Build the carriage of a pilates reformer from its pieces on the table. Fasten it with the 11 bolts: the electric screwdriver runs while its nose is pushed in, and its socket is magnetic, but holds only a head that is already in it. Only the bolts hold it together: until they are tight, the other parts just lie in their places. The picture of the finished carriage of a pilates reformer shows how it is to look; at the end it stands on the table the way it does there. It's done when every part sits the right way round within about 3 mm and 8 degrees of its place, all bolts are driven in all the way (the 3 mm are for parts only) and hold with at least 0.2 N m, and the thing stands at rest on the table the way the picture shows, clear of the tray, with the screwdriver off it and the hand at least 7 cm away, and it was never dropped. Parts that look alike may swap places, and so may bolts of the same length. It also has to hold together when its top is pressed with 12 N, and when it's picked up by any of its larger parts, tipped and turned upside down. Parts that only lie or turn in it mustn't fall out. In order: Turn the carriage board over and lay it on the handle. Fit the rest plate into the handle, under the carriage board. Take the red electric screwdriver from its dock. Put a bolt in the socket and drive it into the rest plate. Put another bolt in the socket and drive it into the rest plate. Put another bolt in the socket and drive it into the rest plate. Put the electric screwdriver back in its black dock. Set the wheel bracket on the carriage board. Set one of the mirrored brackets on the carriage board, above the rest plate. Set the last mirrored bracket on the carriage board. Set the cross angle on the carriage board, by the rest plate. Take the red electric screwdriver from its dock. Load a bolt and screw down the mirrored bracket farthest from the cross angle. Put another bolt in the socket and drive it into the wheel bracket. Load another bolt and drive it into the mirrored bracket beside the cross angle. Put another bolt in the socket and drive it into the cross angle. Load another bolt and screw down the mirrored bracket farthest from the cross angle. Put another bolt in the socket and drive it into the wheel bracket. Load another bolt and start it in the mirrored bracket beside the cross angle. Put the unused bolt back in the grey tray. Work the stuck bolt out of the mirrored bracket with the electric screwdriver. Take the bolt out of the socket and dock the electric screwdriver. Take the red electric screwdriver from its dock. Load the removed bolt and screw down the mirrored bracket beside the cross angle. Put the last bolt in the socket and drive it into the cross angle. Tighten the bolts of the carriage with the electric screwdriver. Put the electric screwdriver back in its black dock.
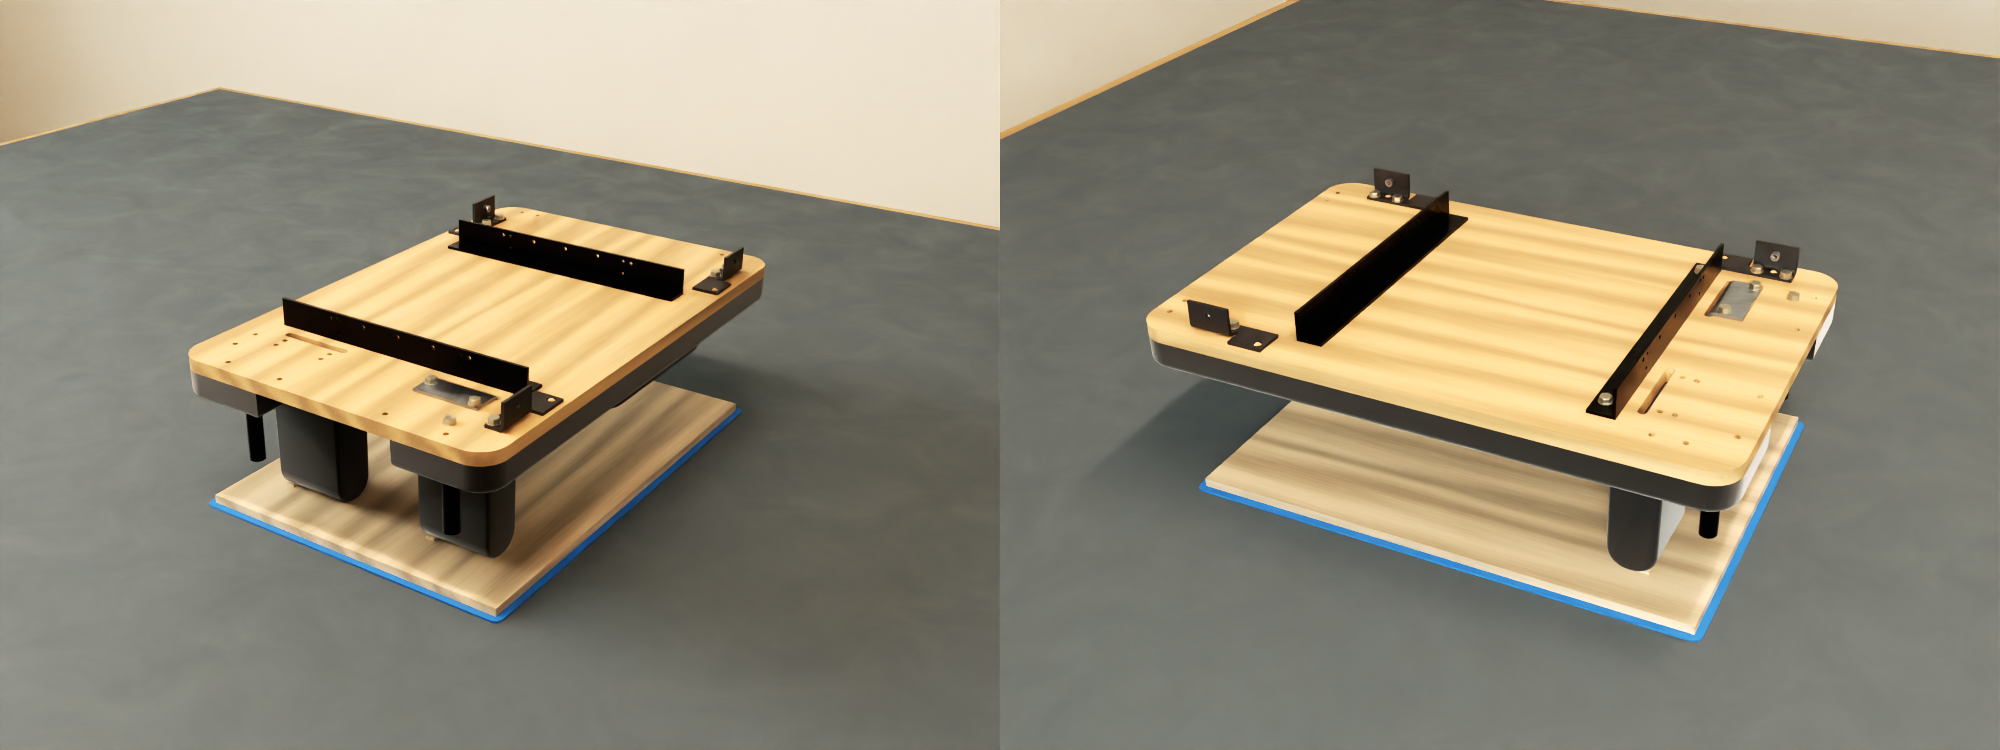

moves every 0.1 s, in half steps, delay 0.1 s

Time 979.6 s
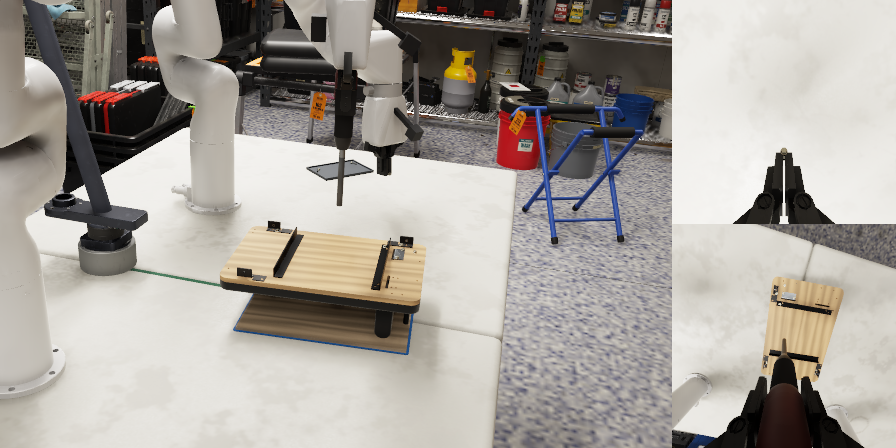C524 R505566513501600500500500400034e415514457 L532627612506599489415499448002e440512600

L504492445489570496500
L496492434481562496500
L488492424474548497500
L481488408469538498500
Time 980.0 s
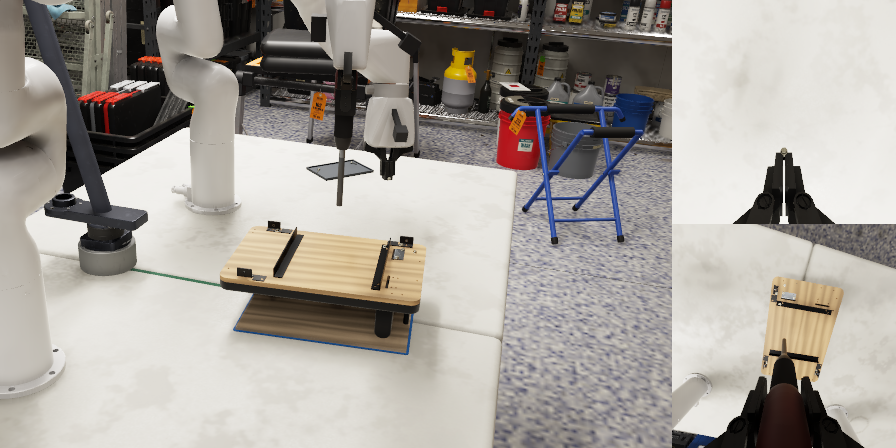C524 R505566513501600500500500400034e415514457 L531625596501596473400499494002e441512602

L477484399463530500500e498498508
L475482394460526502500
L474484396458524506500
L474484393458524506500
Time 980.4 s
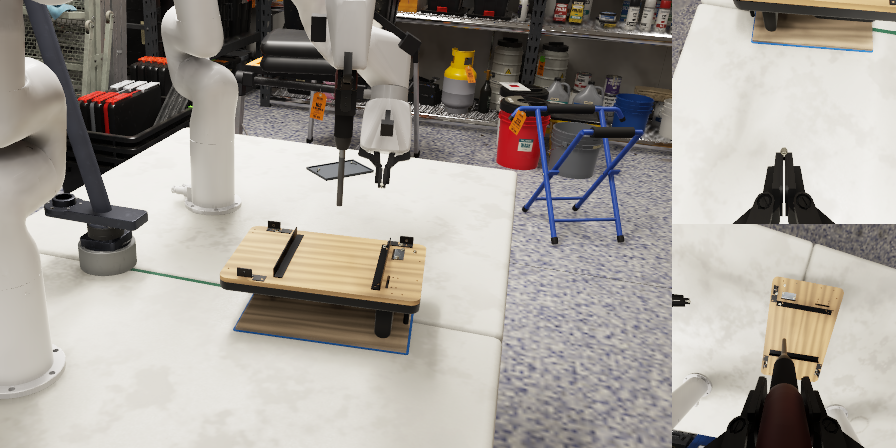C524 R505566513501600500500500400034e415514457 L527621574492585448401499514002e441512603

L472486392458524508500
L468486390459522511500
L466486393459522511500
L466486393460524514500
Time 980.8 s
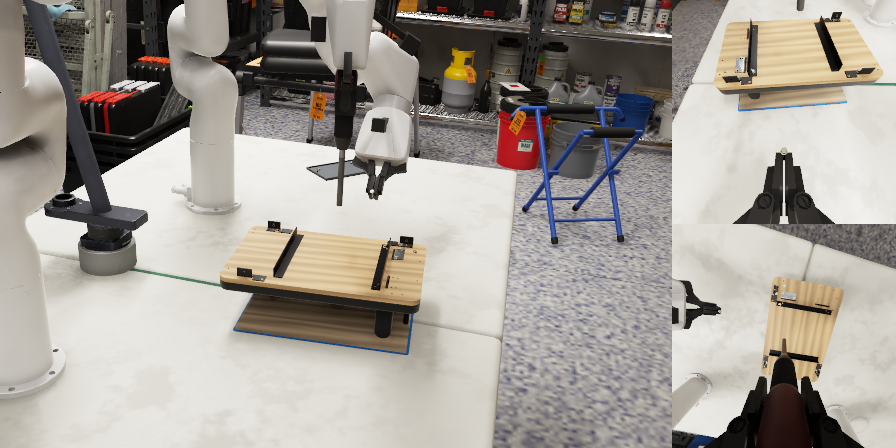C524 R505566513501600500500500400034e415514457 L520619551476566429405499531002e451512608

L470486395462522515500e580520534
L469482393463522516500
L470486400468520516500e581532519
L473492413474516513500
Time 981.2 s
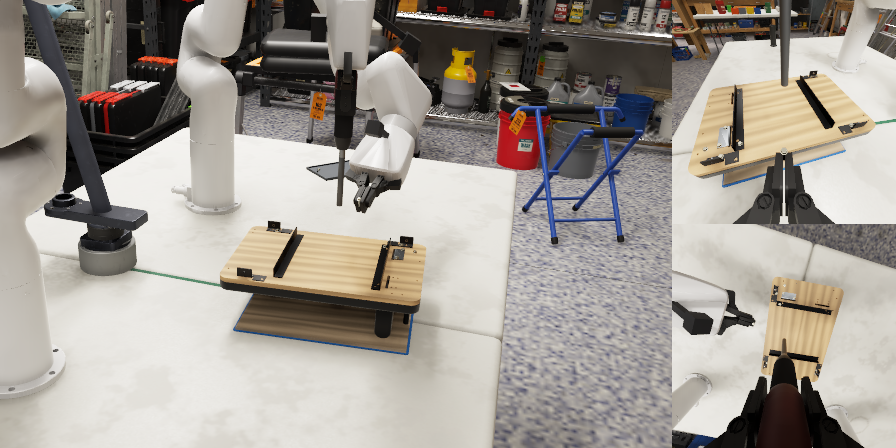C524 R505566513501600500500500400034e414514457 L515616529458543420411499546002e468518615

L472502431482510511500
L475504447488506505500
L481506464495502501500
L484506475e508504491
